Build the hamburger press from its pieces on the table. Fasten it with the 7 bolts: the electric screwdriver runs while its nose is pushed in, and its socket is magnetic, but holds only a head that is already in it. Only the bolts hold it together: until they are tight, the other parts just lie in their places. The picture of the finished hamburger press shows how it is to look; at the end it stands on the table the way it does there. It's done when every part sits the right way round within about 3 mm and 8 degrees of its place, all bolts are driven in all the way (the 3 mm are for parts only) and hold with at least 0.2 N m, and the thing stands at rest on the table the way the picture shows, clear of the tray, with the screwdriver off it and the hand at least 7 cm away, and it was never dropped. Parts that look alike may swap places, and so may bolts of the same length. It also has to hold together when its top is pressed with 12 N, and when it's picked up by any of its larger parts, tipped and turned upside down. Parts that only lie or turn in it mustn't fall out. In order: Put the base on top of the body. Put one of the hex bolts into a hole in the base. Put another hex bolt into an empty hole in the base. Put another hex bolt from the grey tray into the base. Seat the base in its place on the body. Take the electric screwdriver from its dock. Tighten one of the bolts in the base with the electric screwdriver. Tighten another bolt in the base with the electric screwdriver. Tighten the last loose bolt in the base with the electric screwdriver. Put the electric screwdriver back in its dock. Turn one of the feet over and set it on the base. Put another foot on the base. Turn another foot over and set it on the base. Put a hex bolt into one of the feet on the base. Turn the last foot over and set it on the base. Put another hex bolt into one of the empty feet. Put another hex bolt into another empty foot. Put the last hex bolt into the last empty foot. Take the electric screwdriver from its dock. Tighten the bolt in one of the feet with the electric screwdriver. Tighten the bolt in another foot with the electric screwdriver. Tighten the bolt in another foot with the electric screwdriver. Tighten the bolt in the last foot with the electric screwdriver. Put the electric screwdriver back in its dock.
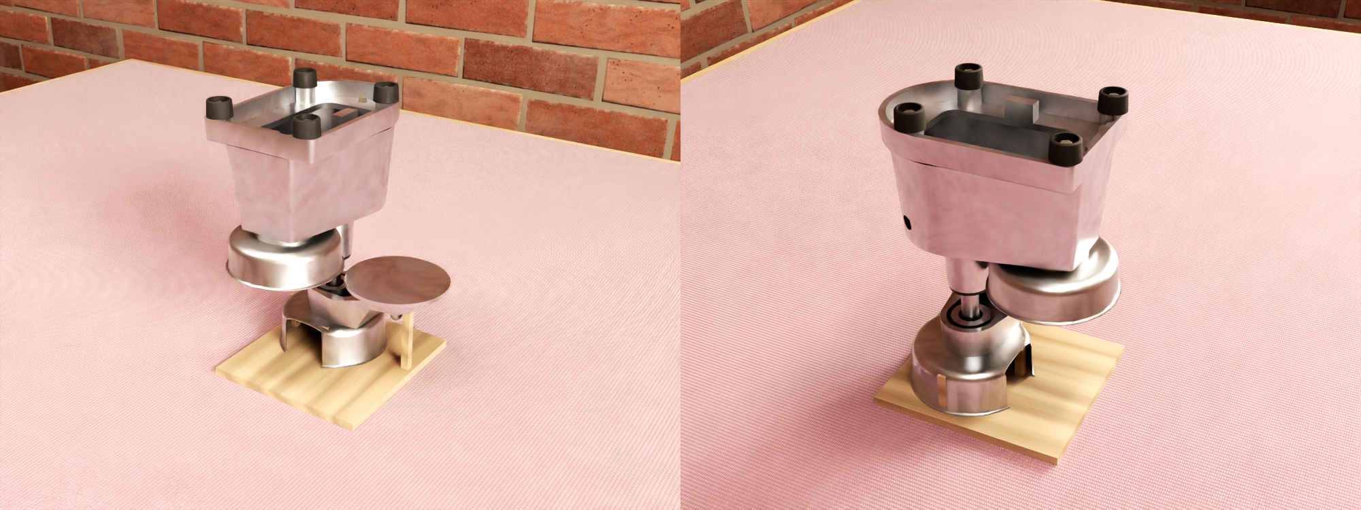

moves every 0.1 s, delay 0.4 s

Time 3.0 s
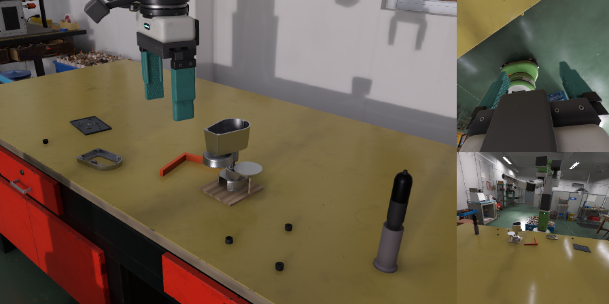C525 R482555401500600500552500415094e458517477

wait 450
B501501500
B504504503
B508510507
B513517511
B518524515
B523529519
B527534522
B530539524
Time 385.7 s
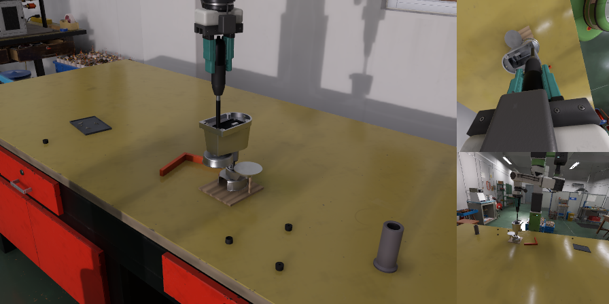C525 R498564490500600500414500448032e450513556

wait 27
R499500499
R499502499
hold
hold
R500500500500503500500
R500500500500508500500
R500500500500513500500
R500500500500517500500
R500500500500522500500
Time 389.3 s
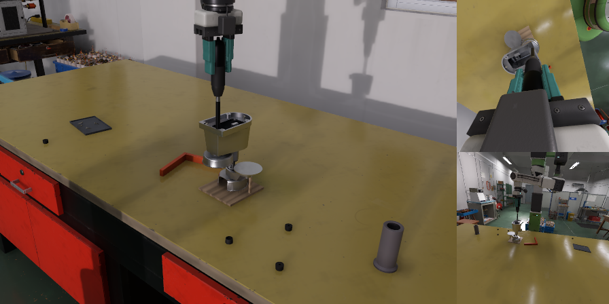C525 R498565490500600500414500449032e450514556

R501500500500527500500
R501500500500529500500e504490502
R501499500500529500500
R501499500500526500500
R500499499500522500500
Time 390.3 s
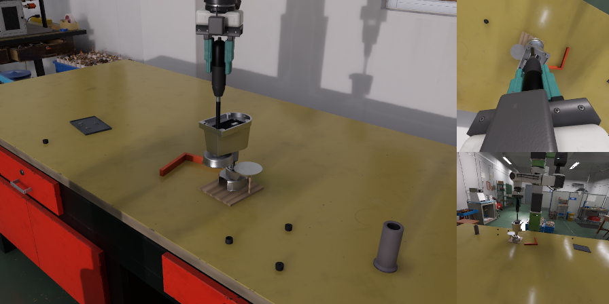C525 R499565490499600500403499524032e452508557

hold
hold
hold
hold
hold
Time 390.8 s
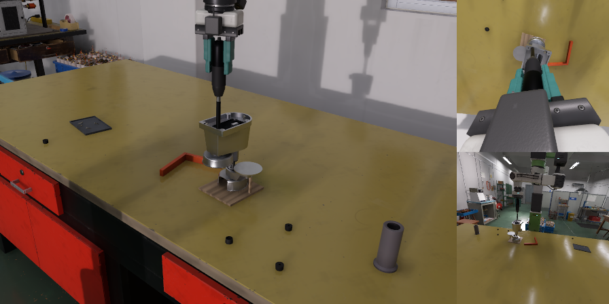C525 R499565490500600500405500532032e451508557

hold
hold
hold
hold
hold
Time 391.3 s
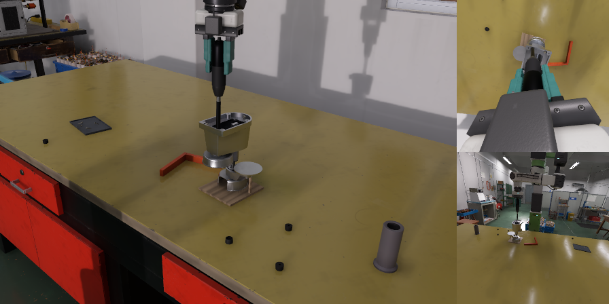C525 R499565490500600500405500532032e451508557

hold
hold
hold
hold
hold
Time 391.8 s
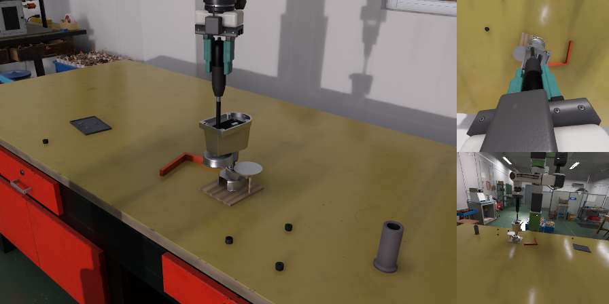C525 R499565490500600500405500532032e451508557

hold
hold
hold
hold
hold
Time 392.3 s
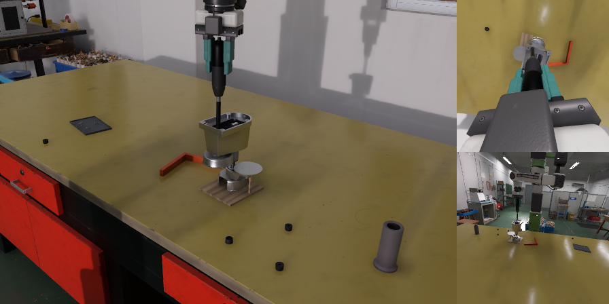C525 R499565490500600500405500532032e451508557

hold
hold
hold
hold
hold
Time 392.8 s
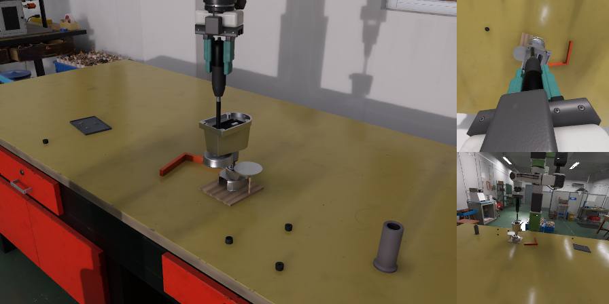C525 R499565490500600500405500532032e451508557

hold
hold
hold
hold
hold
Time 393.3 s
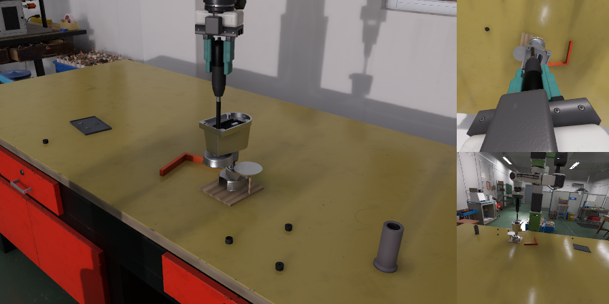C525 R499565490500600500405500532032e451508557

hold
R500500500
hold
hold
hold
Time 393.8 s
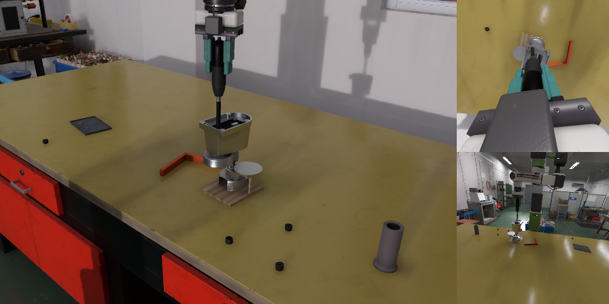C525 R499565490500600500405500532032e451508557

hold
hold
hold
hold
hold
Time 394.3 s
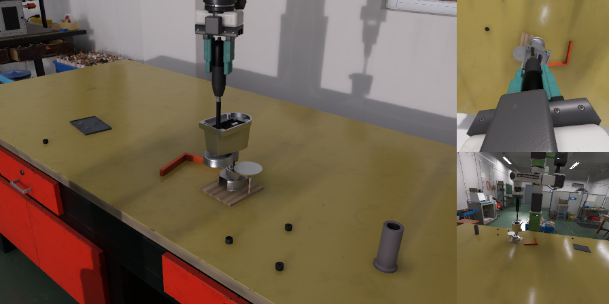C525 R499565490500600500405500532032e451508557

hold
hold
hold
hold
hold
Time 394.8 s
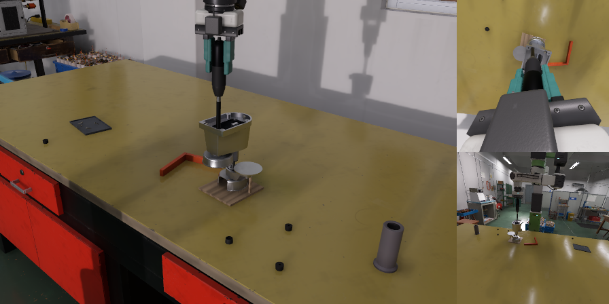C525 R499565490500600500405500532032e451508557

hold
hold
hold
hold
hold
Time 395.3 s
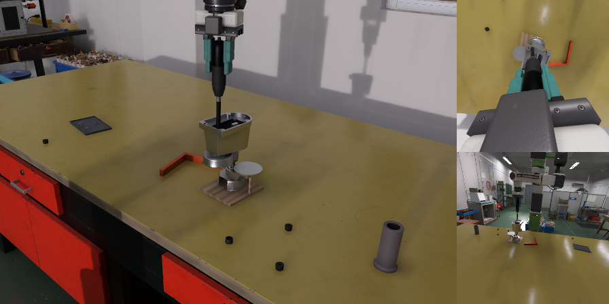C525 R499565490500600500405500532032e451508557

hold
hold
hold
hold
hold
hold
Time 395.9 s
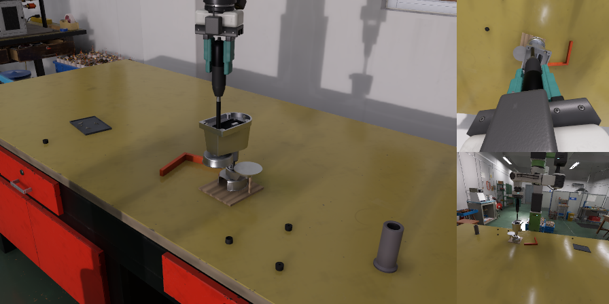C525 R499565490500600500405500532032e451508557

hold
hold
hold
hold
hold
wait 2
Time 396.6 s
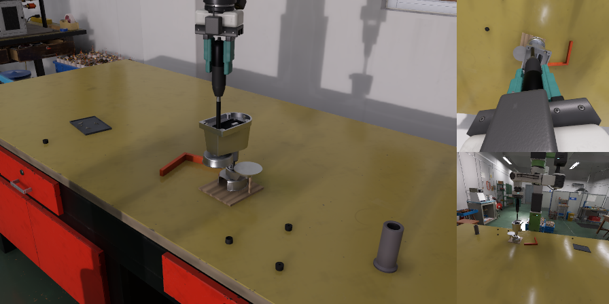C525 R499565490500600500405500532032e451508557

hold
hold
hold
hold
hold
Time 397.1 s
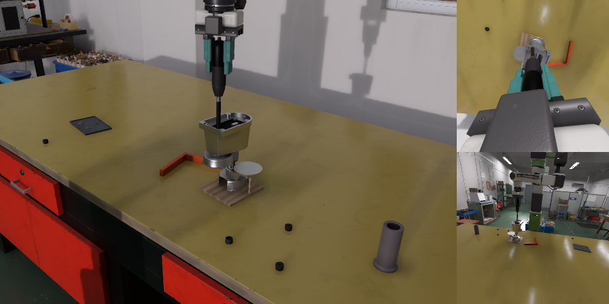C525 R499565490500600500405500532032e451508557

hold
R500499500
hold
R501499500
hold
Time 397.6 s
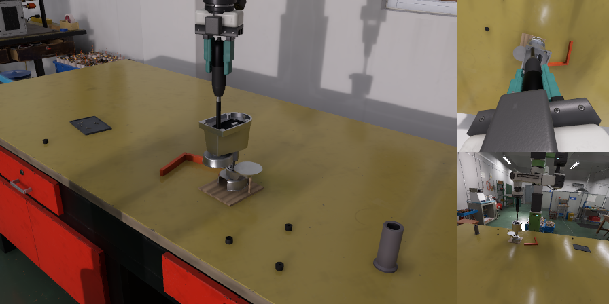C525 R499565490500600500405500532032e451508557

hold
R500500500
hold
hold
hold
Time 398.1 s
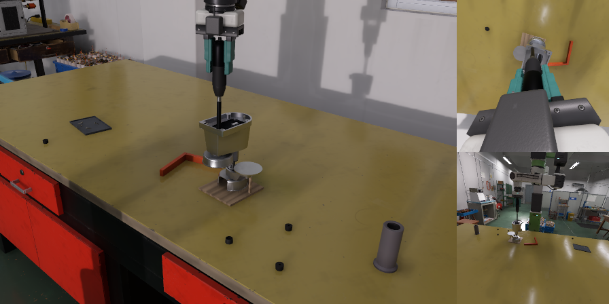C525 R499565490500600500405500532032e451508557

hold
hold
hold
hold
hold
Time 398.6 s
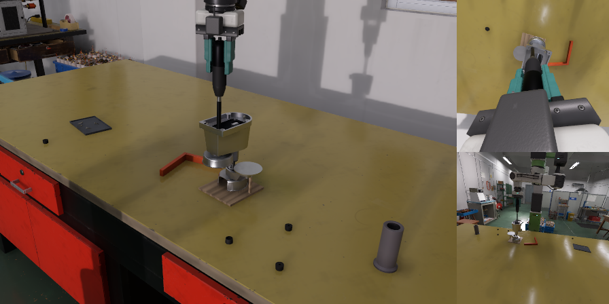C525 R499565490500600500405500532032e451508557

hold
hold
hold
hold
hold
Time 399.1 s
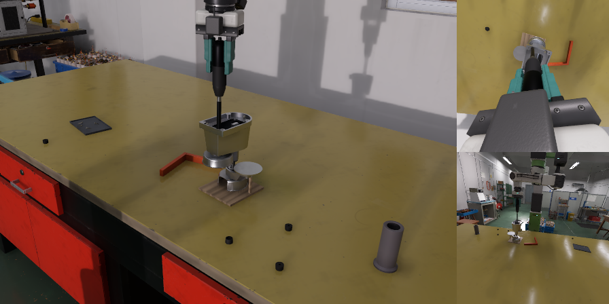C525 R499565490500600500405500532032e451508557

hold
hold
hold
hold
hold
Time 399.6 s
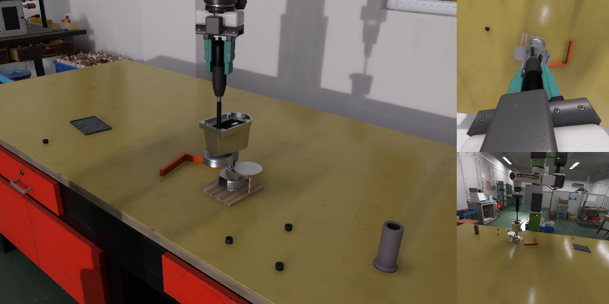C525 R499565490500600500405500532032e451508557

hold
hold
hold
hold
hold
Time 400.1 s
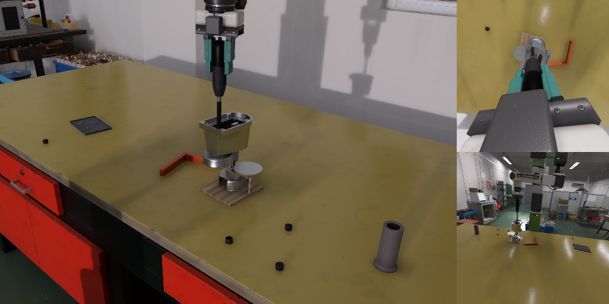C525 R499565490500600500405500532032e451508557

hold
hold
hold
hold
hold
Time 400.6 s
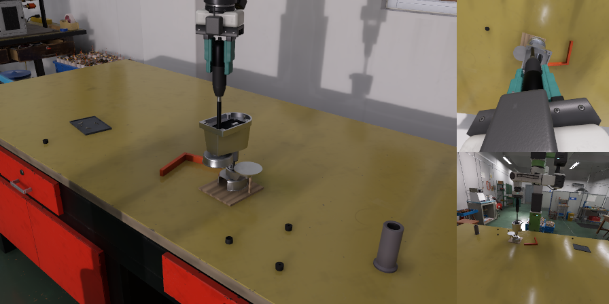C525 R499565490500600500405500532032e451508557

hold
hold
hold
hold
hold
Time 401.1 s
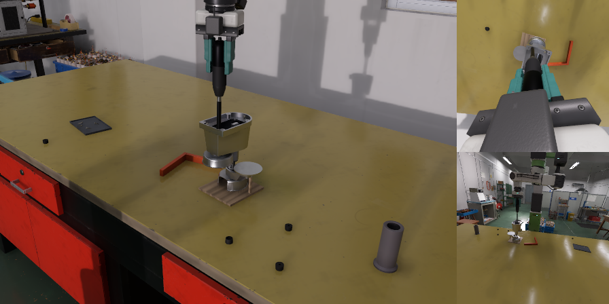C525 R499565490500600500405500532032e451508557

R500500499500502500500
R500500499500507500500
R500500500500513500500
R500499500500518500500
R500498499500522500500
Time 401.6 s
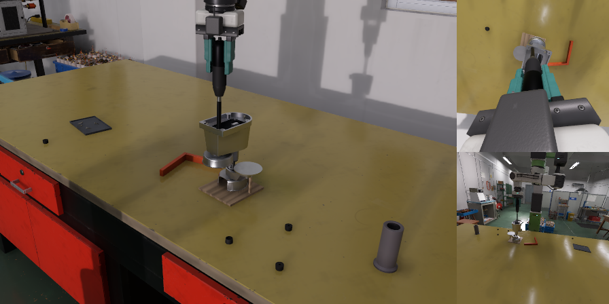C525 R499565490500600500406500533032e451508557

R500499499500523500500
R500499500500521500500
R500498500500517500500
R500498500500511500500
R500499500500505500500
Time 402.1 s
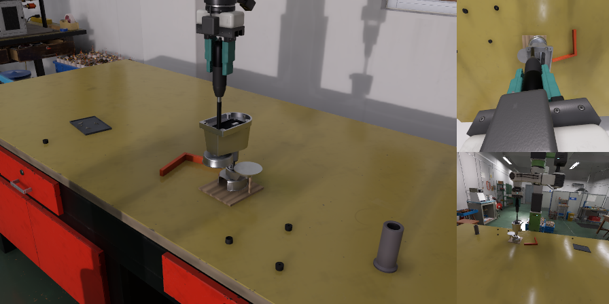C525 R499565490500600500422500562032e452507557

hold
hold
hold
hold
hold
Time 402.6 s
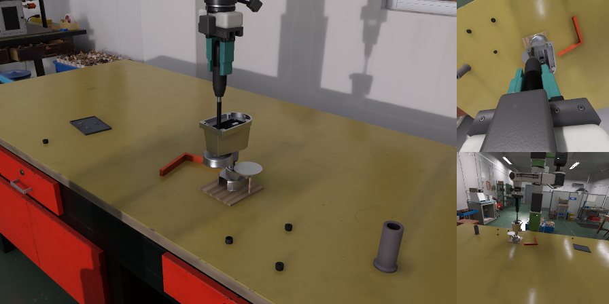C525 R499565490500600500434500575032e452506557

hold
hold
hold
hold
hold
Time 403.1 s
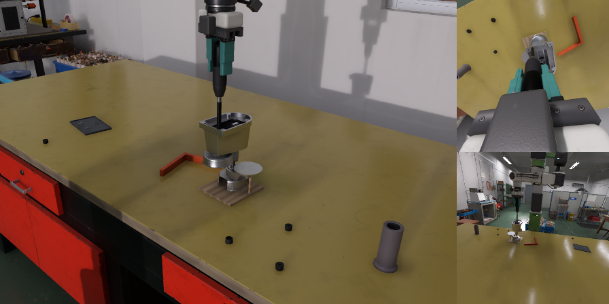C525 R499565490500600500434500575032e452506557

hold
hold
hold
hold
hold
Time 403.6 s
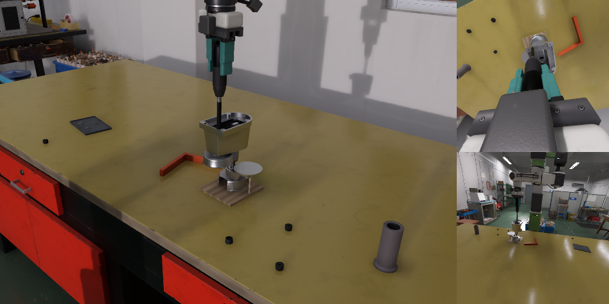C525 R499565490500600500434500575032e452506557

hold
hold
hold
hold
hold
